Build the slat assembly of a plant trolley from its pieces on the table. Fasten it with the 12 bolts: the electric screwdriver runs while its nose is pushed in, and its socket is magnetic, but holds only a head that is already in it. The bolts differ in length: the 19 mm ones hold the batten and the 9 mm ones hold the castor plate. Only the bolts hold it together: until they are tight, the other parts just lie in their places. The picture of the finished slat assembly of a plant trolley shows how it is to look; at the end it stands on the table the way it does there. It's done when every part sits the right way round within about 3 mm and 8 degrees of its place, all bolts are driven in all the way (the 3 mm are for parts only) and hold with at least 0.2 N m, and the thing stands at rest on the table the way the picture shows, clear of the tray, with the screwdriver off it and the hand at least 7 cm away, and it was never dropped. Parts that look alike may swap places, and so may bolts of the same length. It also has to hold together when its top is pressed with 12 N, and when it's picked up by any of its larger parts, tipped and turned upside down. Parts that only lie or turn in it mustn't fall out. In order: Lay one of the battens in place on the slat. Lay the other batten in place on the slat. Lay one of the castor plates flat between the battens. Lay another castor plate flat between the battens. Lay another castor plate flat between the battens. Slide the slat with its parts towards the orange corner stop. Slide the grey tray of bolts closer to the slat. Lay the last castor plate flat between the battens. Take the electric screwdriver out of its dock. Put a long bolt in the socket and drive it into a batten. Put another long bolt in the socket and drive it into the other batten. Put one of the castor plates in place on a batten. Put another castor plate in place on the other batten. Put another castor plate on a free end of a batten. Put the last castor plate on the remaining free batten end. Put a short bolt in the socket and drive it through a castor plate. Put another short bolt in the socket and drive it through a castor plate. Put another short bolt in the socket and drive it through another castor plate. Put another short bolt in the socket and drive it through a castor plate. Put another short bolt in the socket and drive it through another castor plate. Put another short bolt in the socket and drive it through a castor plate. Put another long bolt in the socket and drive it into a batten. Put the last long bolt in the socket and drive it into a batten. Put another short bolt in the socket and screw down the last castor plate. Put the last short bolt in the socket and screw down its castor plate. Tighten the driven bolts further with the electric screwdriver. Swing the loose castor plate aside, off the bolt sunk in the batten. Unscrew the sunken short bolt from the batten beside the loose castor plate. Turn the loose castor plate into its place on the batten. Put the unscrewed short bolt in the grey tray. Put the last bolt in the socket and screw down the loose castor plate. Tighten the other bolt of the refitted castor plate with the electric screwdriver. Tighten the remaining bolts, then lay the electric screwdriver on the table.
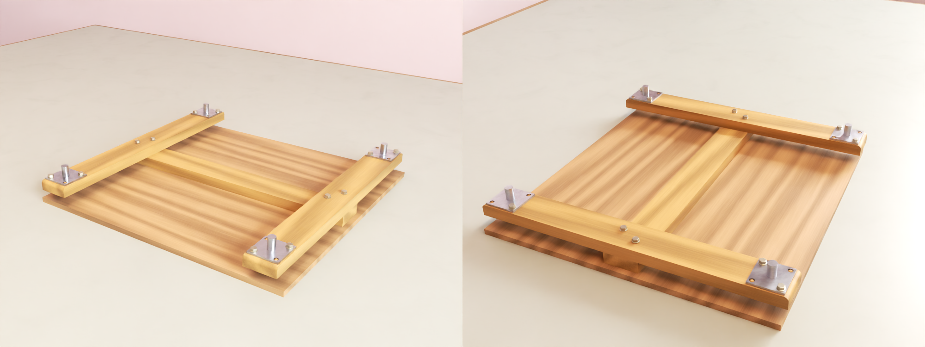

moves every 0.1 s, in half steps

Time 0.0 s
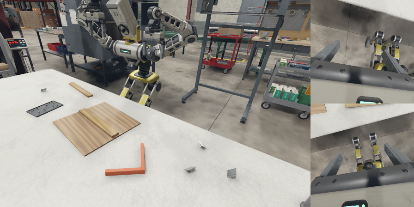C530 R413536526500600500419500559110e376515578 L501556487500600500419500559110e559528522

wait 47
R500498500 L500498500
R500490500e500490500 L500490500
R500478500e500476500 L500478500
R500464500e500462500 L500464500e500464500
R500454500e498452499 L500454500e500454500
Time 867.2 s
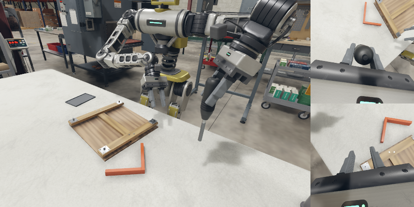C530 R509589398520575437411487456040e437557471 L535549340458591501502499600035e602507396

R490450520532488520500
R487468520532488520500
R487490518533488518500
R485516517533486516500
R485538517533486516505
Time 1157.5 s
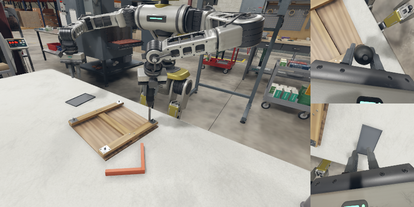C530 R397583462500600500400500501024e395520534 L498580411494591541599499516035e571511383

L499502497
L500502496
L503504499
hold
L500504500
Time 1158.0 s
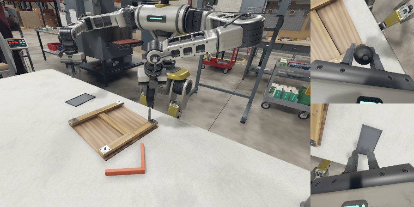C530 R397583462500600500400500501024e395520534 L498580411493591541599500516035e571511383

hold
L501502498
L504502498
L503504499
L500506500
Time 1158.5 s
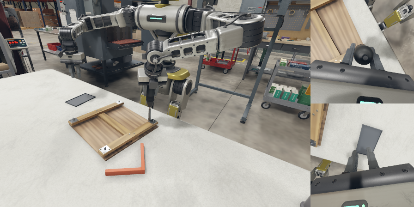C530 R397583462500600500400500501024e395520534 L498580410493591541599500516035e571511383

L500512500
L500514500
L502516501
L502516501
hold
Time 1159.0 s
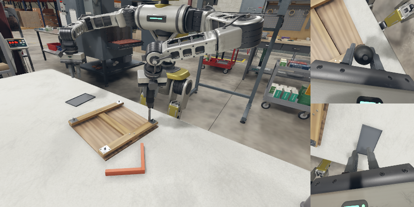C530 R397583462500600500400500501024e395520534 L498582410494591541599500516035e571512383

hold
hold
hold
hold
hold
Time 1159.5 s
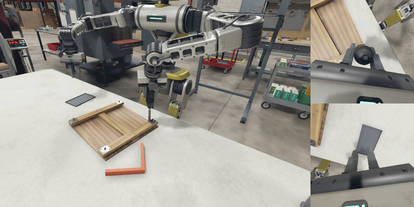C530 R397583462500600500400500501024e395520534 L498582410494591541599500516035e571512383

hold
hold
hold
hold
hold
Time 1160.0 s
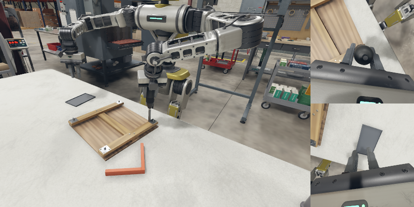C530 R397583462500600500400500501024e395520534 L498582410493591541599500516035e571512383

L502508501500502500500
hold
hold
hold
hold
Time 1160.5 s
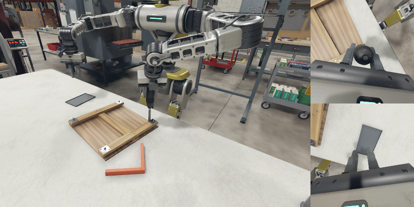C530 R397583462500600500400500501024e395520534 L498582410494591541599500516035e571512383

hold
hold
hold
hold
hold
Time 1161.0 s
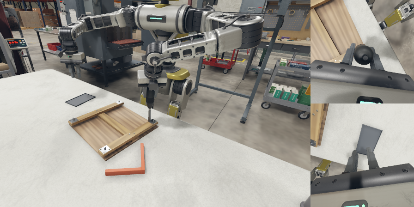C530 R397583462500600500400500501024e395520534 L498582410494591541599500516035e571512383

hold
hold
hold
hold
hold
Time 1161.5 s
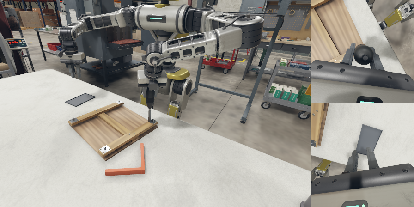C530 R397583462500600500400500501024e395520534 L498582410494591541599500516035e571512383

hold
hold
hold
hold
hold
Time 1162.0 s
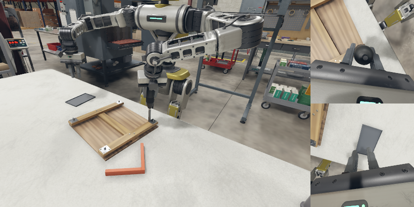C530 R397583462500600500400500501024e395520534 L498582410494591541599500516035e571512383

hold
hold
hold
hold
hold
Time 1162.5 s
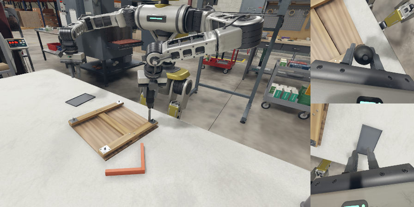C530 R397583462500600500400500501024e395520534 L498582410494591541599500516035e571512383

hold
hold
hold
hold
hold
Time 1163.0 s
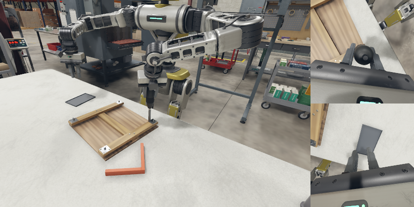C530 R397583462500600500400500501024e395520534 L498582410494591541599500516035e571512383

hold
hold
hold
hold
hold
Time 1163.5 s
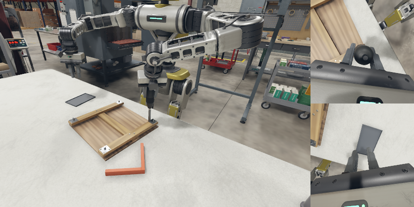C530 R397583462500600500400500501024e395520534 L498582410494591541599500516035e571512383

hold
hold
hold
hold
hold
